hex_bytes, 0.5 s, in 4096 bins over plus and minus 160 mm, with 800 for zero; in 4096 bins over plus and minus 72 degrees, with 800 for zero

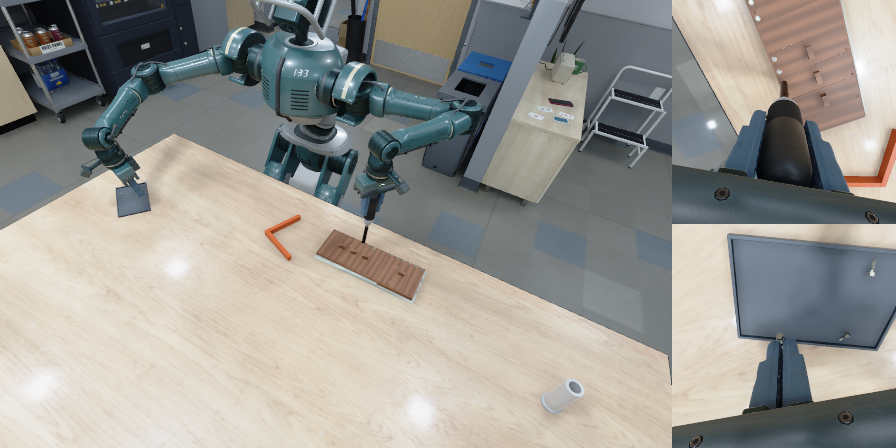R -567 805 878, 22 97 7, -67 10 73, 2. L 159 684 738, 0 100 -1, -89 -1 -47, 33. Base. Camera 1612, 6 71 70, 100 -9 0

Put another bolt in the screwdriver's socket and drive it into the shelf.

51D3478279437D4544FF77F3803832800800800FFF800800800
